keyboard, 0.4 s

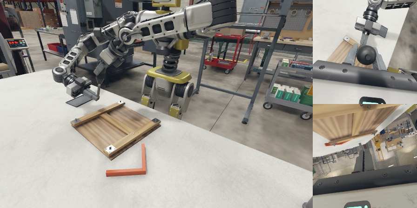R -272 357 689, 86 41 -29, 36 -9 93, 2. L -223 208 656, -65 71 29, 30 -11 95, 36. Base. Camera 481, 2 48 88, 100 -4 0

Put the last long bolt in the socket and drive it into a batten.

R> f1 z11 L> f1 x10
